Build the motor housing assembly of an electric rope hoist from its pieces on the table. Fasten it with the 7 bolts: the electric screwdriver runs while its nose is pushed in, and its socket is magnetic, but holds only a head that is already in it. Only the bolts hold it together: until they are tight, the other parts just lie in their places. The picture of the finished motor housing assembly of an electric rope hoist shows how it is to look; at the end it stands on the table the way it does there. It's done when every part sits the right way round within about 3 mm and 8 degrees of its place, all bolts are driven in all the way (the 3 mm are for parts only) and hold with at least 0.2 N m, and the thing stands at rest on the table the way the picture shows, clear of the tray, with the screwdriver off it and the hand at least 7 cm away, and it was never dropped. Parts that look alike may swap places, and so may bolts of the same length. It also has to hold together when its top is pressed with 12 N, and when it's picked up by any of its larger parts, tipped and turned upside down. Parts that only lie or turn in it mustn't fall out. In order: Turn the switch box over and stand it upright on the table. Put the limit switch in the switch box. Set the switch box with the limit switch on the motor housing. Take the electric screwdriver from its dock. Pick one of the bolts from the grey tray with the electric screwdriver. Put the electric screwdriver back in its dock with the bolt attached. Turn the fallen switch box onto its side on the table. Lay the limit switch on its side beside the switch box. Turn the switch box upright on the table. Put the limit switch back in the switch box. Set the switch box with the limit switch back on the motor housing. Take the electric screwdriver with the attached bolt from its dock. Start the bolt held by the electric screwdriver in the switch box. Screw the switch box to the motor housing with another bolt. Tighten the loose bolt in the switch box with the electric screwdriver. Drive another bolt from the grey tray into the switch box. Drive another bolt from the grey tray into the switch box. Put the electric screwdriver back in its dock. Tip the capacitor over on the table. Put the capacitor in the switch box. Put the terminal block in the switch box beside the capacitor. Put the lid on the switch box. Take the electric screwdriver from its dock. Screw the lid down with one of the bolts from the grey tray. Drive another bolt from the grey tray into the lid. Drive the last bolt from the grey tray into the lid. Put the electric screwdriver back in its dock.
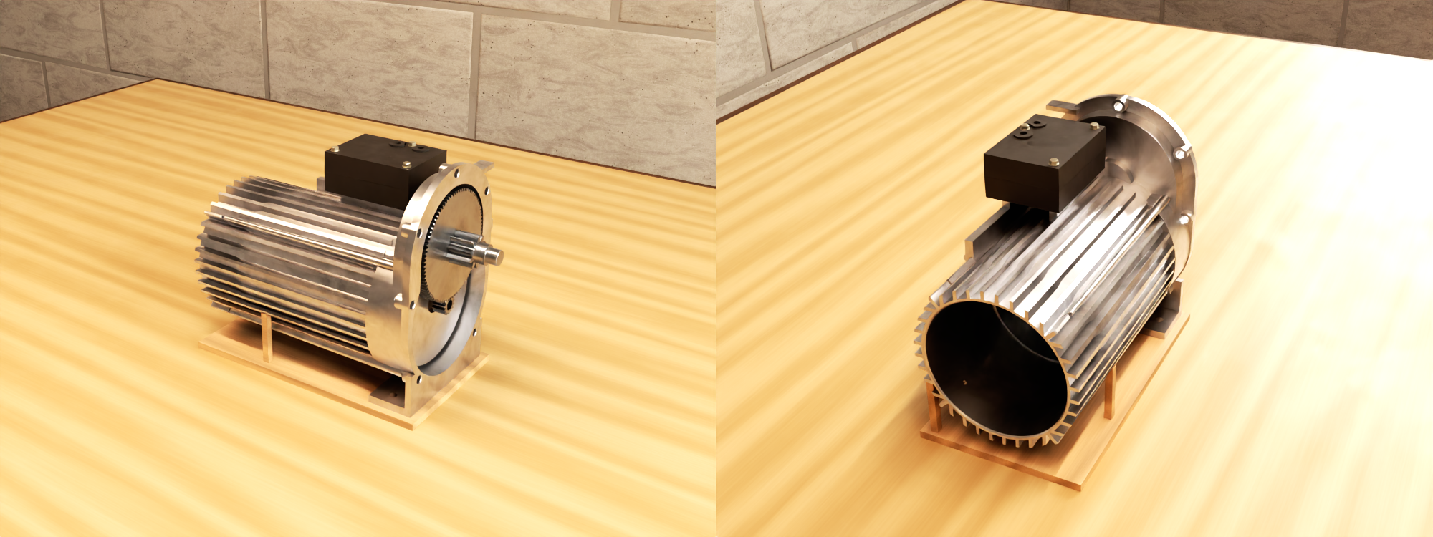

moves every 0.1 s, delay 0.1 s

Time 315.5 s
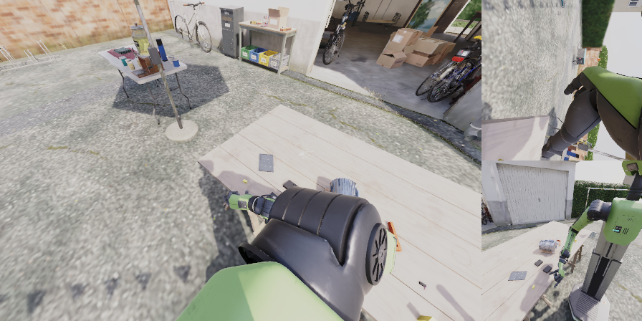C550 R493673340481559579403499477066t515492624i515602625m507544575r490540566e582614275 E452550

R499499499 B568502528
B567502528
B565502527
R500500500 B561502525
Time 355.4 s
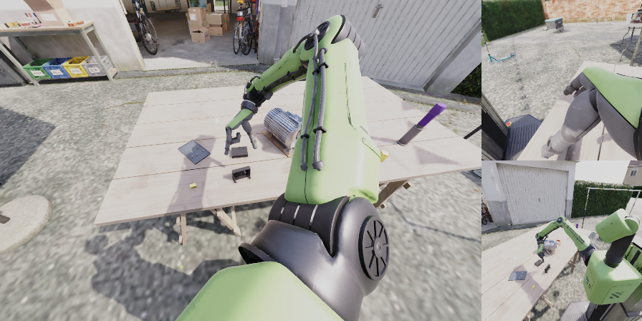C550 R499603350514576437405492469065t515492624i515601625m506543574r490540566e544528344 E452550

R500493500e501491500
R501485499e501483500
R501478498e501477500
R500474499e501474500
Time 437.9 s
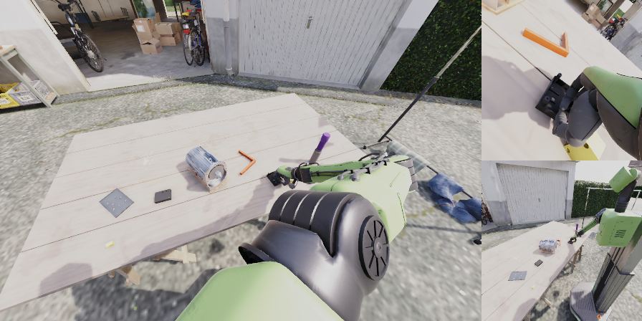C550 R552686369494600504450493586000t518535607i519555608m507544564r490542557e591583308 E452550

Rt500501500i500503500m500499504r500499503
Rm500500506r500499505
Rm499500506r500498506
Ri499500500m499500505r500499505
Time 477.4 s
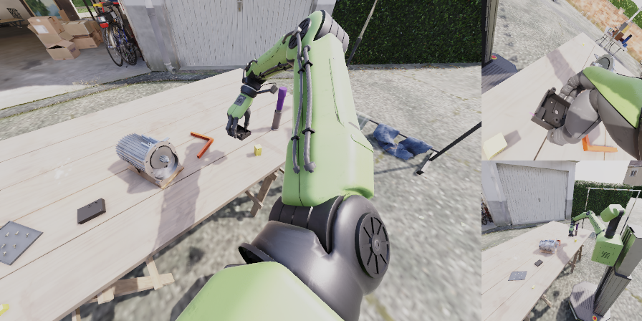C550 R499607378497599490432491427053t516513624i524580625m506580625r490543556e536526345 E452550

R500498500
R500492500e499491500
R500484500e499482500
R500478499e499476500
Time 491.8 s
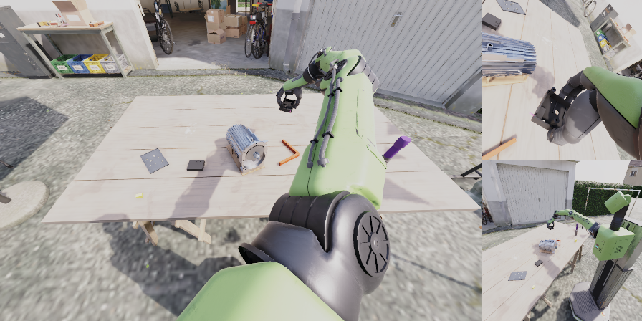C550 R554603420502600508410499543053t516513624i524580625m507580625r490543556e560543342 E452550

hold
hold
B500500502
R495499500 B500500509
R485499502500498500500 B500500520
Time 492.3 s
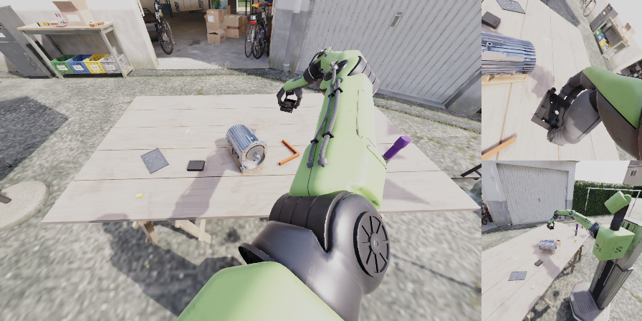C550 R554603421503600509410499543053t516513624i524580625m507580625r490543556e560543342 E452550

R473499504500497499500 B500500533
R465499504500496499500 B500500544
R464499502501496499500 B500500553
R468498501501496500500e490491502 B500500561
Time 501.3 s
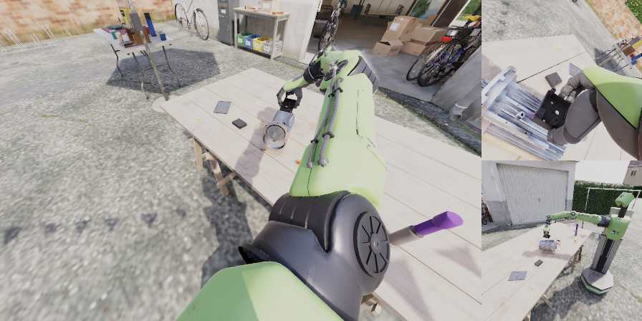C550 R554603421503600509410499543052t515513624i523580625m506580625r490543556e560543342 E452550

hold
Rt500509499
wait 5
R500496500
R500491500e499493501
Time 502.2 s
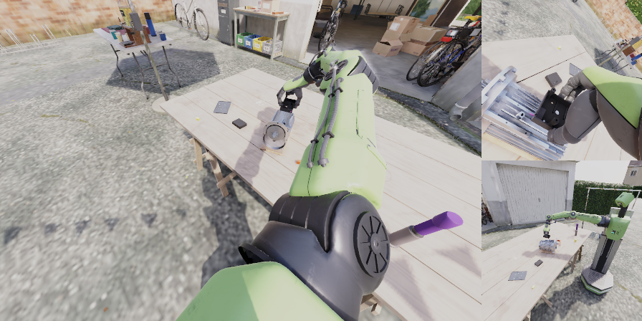C550 R554602421503600509410499543053t515513624i523580625m506580625r490543556e560543342 E452550

R499491499
R499495499
hold
hold
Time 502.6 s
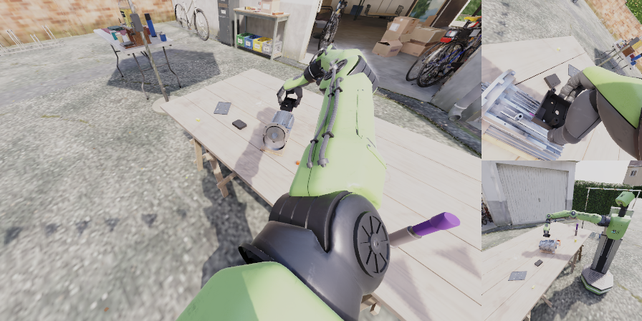C550 R554601421503600509410499543053t515513624i523580625m506580625r490543556e560543342 E452550

hold
hold
Rm501496500
hold
R500500499
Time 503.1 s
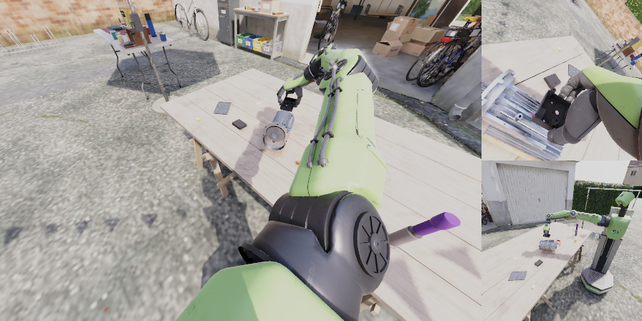C550 R554601421503600509410499543053t515513624i524580625m507580625r490543556e559543342 E452550

R501502495498500501500
R502504490496500503500
R502507490497499503500
R502510491498499502500
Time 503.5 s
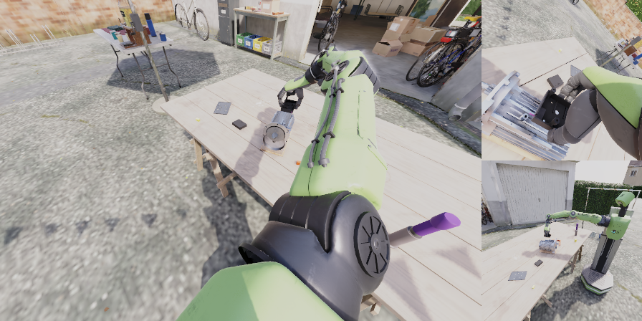C550 R555602418500600505409498542053t515513624i524580625m507580625r490543556e560543341 E452550

R501515493m499496499
R500519494499500500500
R500523496500500499500
R501524498501501498500
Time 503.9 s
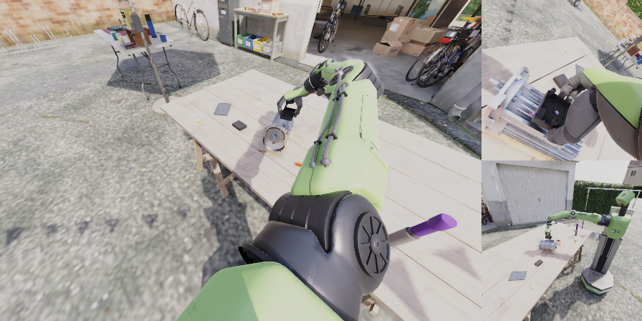C550 R555612415499600503409498542053t515513624i524580625m506580625r490543556e563545340 E452550

R500515500
Rt501508499
R500499499501500500500
hold
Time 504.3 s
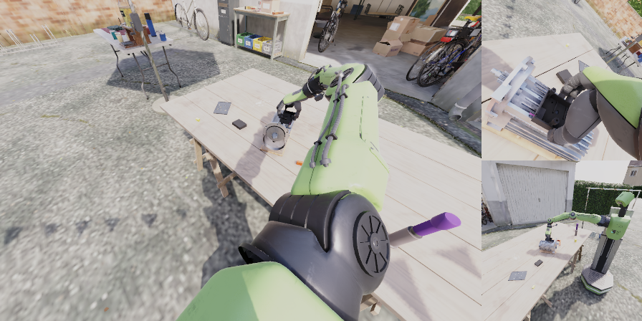C550 R555615415500600504409499542053t515513624i524580625m506580625r490543556e564547340 E452550

R500500500
hold
hold
hold
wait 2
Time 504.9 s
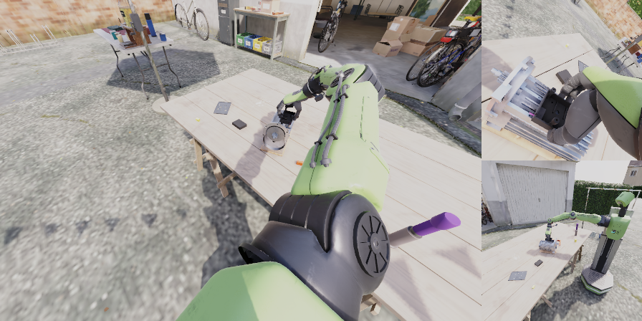C550 R555615415500600505409498542053t516513624i524580625m506580625r490543556e564547340 E452550

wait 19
Rt500508499
R499498501
R499495504501501499500
R498492508503501499500t500508500
R498491509503501499500
R499491507502502499500
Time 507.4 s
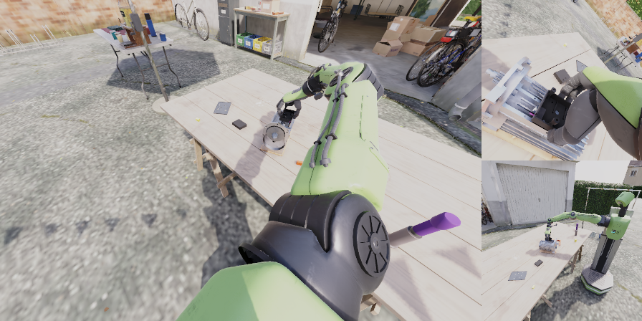C550 R555613417501600507410498543053t515512624i524580625m506580625r490543556e563546340 E452550

R500495504501501499500
hold
hold
hold
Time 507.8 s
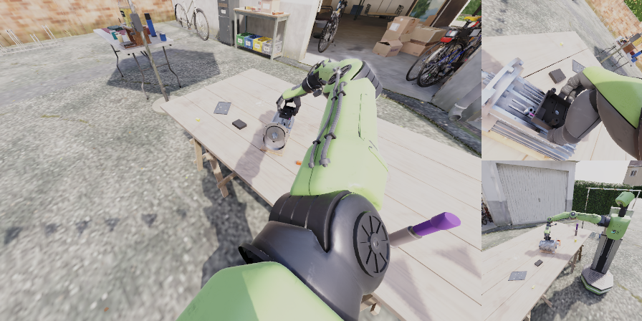C550 R555611419503600508410498544053t515512624i524580625m506580625r490543556e562545341 E452550

R499500500
hold
Rm501496499
hold
Rm500496499
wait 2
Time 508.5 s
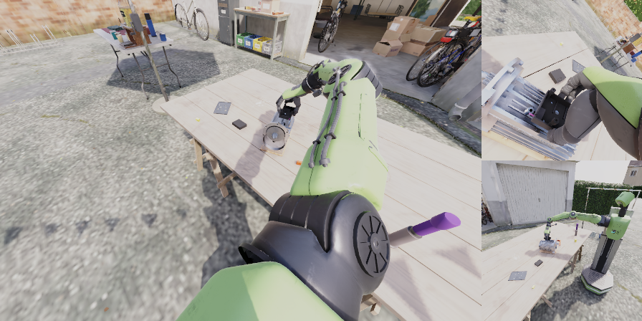C550 R555611419503600509410498544053t515512624i524580625m507580625r490543556e562545341 E452550

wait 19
R500500499
R499502496499499501500
R498504494498499501500
R499503496
R500501498
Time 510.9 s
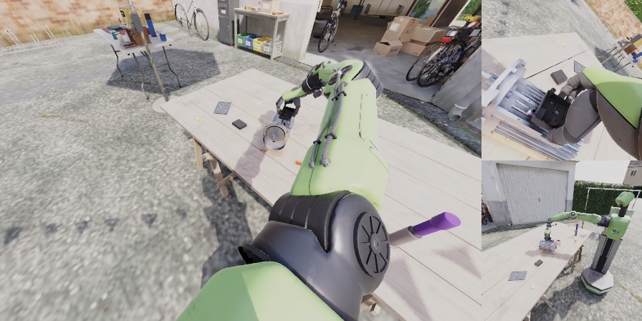C550 R554612418501600507410498544053t515512624i524580625m507580625r490543556e563545341 E452550

hold
R500500499500500500500
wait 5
Rt501509500
hold
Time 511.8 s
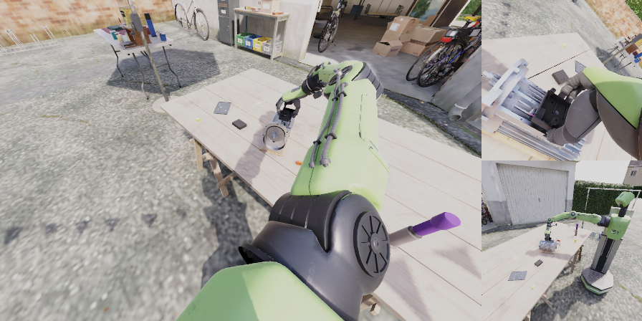C550 R554613417501600506410498543053t515512624i524580625m507580625r490543556e563546340 E452550

Rt501509499
hold
hold
hold
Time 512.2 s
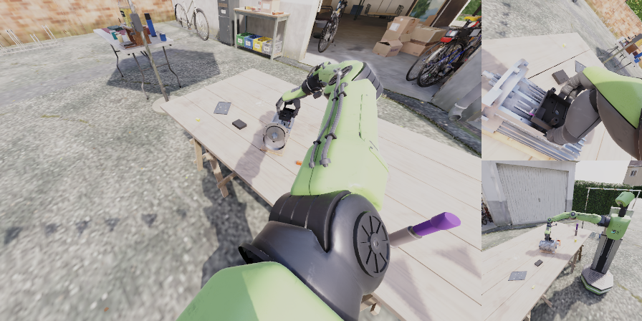C550 R554613417501600506410498543052t516513624i524580625m507580625r490543556e563546340 E452550

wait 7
Rt500508500
hold
hold
Rt500509499
Rm500497500
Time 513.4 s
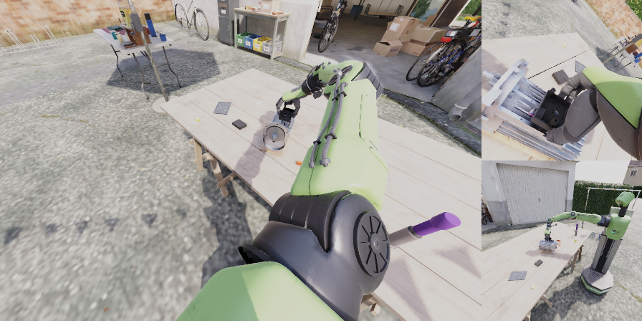C550 R554613417501600506410498543053t516512625i524580625m507580625r490543556e563546340 E452550

hold
hold
Rm500496499
hold
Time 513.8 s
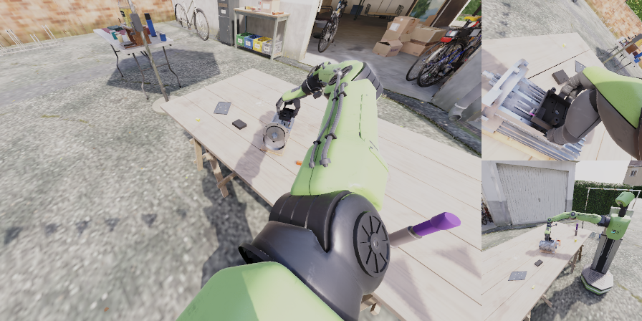C550 R554613417501600506410498543053t516513625i524580625m507580625r490543556e563546340 E452550

R498501496499499501500
R496502492497498502500
R494503490496497503500
R494503489496497503500
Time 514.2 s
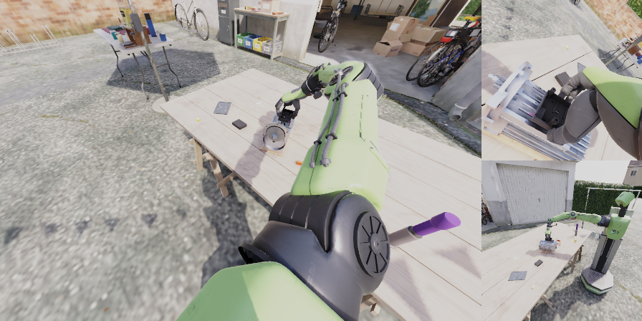C550 R553613415499600504409498542053t516513625i524580625m507580625r490543556e563546340 E452550

R494502489495497503500
R494502490496498502500
R496501493497499502500
hold
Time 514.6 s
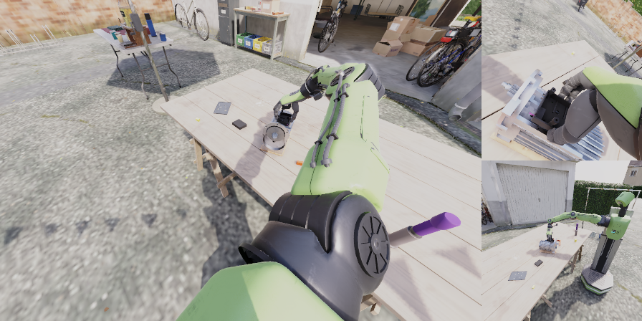C550 R551615411495600497408497538053t516513625i524580625m507580625r490543556e564546340 E452550

hold
hold
hold
hold
R500500500
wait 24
R500499500501500501500
R501498500502500503500
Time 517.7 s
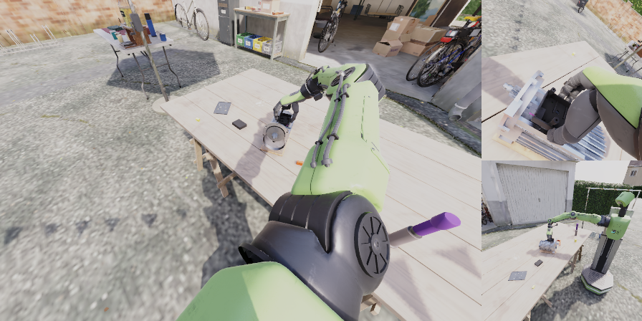C550 R551615410494600497408496538053t516513625i524580625m507580625r490543556e564546340 E452550

R503497499502501506500
R504497498503502507500
R503498499503501506500
R502499499502501505500
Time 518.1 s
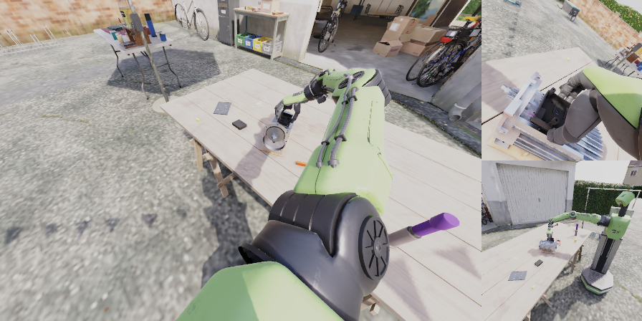C550 R551615410486599501409487540053t516513624i524580625m507580625r490543556e568548338 E452550

hold
R500500500500500501500
hold
hold
R500499500
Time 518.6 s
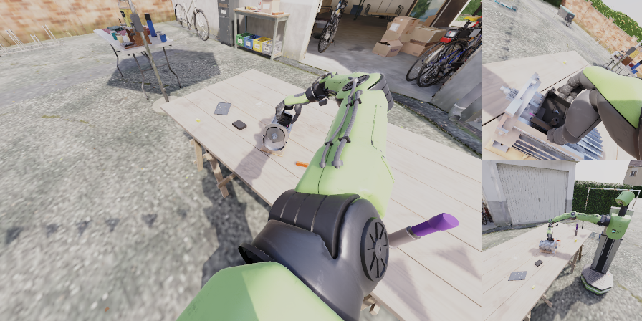C550 R552615410483598503410483540053t516513625i524580625m507580625r490543556e570549337 E452550

R500499499
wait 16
Rt501508500
hold
hold
hold
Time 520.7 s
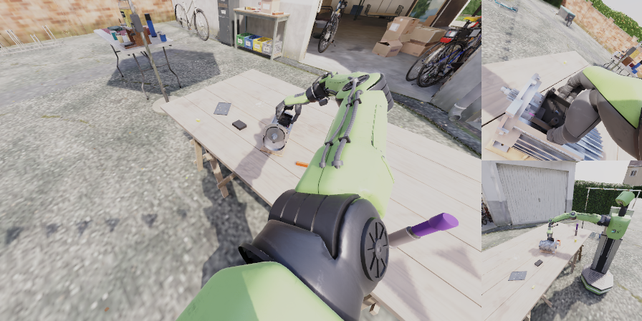C550 R552615410482598502410483540053t516513625i524580625m507580625r490543556e570549337 E452550

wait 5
R500500500500500499500
R501501500499500497500
R501501500498500496500t500508499
R501501500498500495500
R501502500497500494500
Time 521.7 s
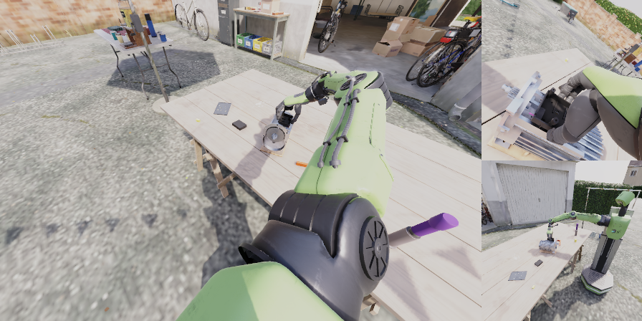C550 R552615410486599501409487540053t516513625i524580625m507580625r490543556e569549337 E452550

R501502500497500494500
R501502500498500495500
R501502500499500497500
R500501500499500498500
